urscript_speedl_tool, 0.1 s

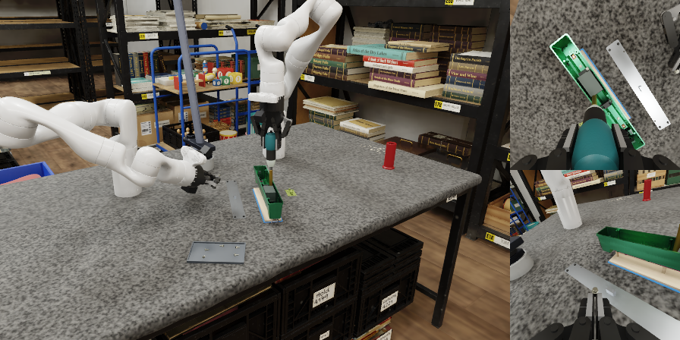R -128 532 1253, 49 43 76, 76 21 -61, 2. L 53 405 1255, 1 100 0, -89 1 45, 37. Camera 628, 0 37 93, 100 -1 0

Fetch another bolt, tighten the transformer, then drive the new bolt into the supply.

speedl(in_tool([0.000, 0.000, 0.000, 0.00, 0.00, 0.00]), a=5) # right
rq_move(255) # right
speedl(in_tool([0.000, 0.000, 0.000, -0.02, 0.00, 1.24]), a=5) # left
rq_move(174) # left
